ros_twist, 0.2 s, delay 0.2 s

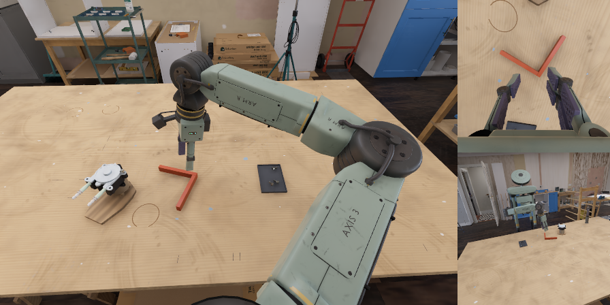R 688 92 119, 2 16 -99, 97 23 6, 50. Base. Camera 239 -3 553, 73 -3 -68, -4 -100 0

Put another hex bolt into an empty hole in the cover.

twist: {linear: {x: 0.041, y: -0.211, z: -0.041}, angular: {x: -0.13, y: -0.04, z: 0.15}}
gripper: {position: 0.050}
cmd_vel: {linear: {x: 0.000, y: 0.000}, angular: {z: 0.00}}
